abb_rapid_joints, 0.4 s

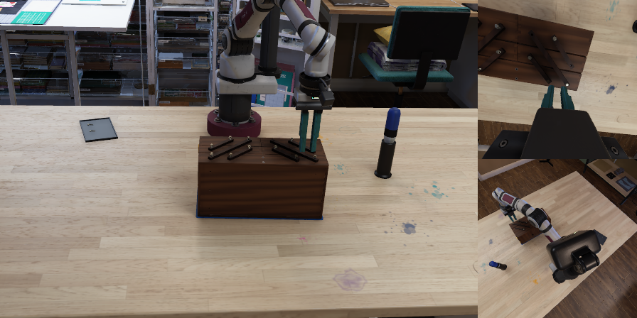R joints -14 43 64 -25 87 167, 487 126 196, 0 0 -100, -4 100 0, 13. Camera 1669 -161 808, -87 9 -48, 8 100 4
MoveAbsJ [-14.3,42.6,63.9,-24.9,87.4,166.5], vmax, fine, tool0;
g_MoveTo 13.5;

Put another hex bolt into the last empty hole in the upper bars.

MoveAbsJ [-4.2,42.1,60.7,-27.9,93.5,162.1], vmax, fine, tool0;
g_MoveTo 12.5;
